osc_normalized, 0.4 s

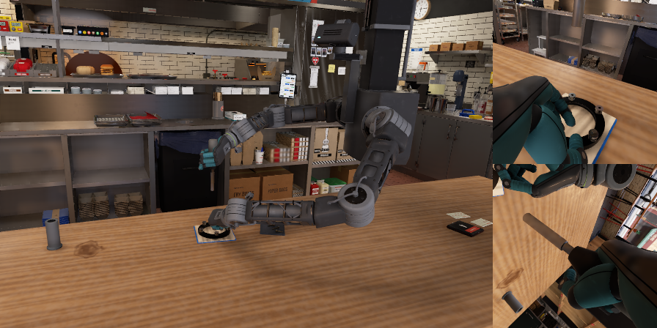R 688 155 286, 97 2 -25, -11 93 -35, 0, tips 37 64 103, 20 36 71, 5 37 70, -9 34 66. L 571 188 51, -26 -60 -76, -88 47 -7, 5, tips 18 -32 107, 18 -62 108, 6 -43 74, -10 -41 66. Base. Camera 564 1396 623, -5 -96 -27, -100 4 3

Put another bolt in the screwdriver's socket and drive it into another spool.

[0.075, 0.000, 0.046, 0.000, 0.000, 0.000, 1.00, 0.000, 0.000, 0.000, 0.000, 0.000, 0.000, 0.000, 0.000, 0.000, 0.000, 0.000, 0.000, -0.208, -0.136, -0.044, 0.089, -0.147, -0.383, 0.89, 0.000, 0.000, 0.000, 0.000, 0.000, 0.000, 0.000, 0.000, 0.000, 0.000, 0.000, 0.000, 0.000, 0.000, 0.000]
